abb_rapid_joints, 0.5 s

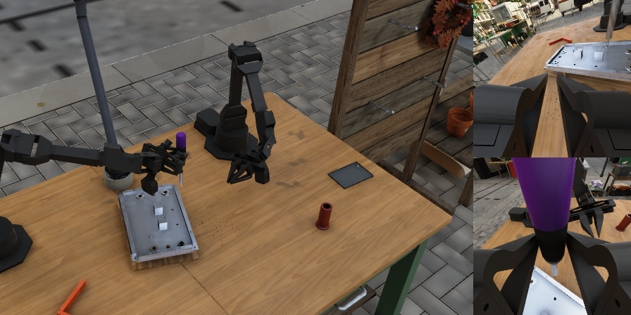R joints 57 18 83 71 45 95, 262 87 1021, -20 91 -37, 97 23 2, 31. L joints 14 1 136 99 61 25, 364 215 915, 21 -94 -26, -94 -12 -32, 12. Camera 1455 -764 2194, -58 52 -63, 63 77 7
T_ROB_R: MoveAbsJ [56.8,18.3,82.9,70.7,45.1,94.7], vmax, fine, tool0;
T_ROB_R: g_MoveTo 30.8;
T_ROB_L: MoveAbsJ [13.7,0.6,136.2,98.7,61.0,25.3], vmax, fine, tool0;
T_ROB_L: g_MoveTo 11.7;

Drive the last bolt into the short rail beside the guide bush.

T_ROB_R: MoveAbsJ [64.1,13.3,96.2,79.2,41.2,83.9], vmax, fine, tool0;
T_ROB_R: g_MoveTo 20.8;
T_ROB_L: MoveAbsJ [5.0,-6.5,139.9,90.0,55.5,14.1], vmax, fine, tool0;
